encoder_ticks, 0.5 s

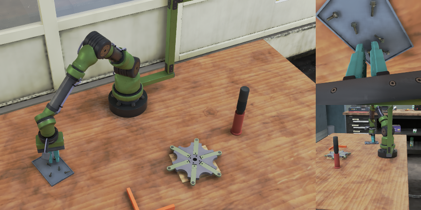R joints 48 38 -19 101 -4 55 107, 181 -385 27, -8 2 -100, -24 -97 0, 14. Camera 1294 -541 1290, -65 35 -68, 45 89 3
2596,2475,1829,3194,2007,2673,3269,14

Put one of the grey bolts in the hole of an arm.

2596,2490,1831,3198,2018,2649,3275,0
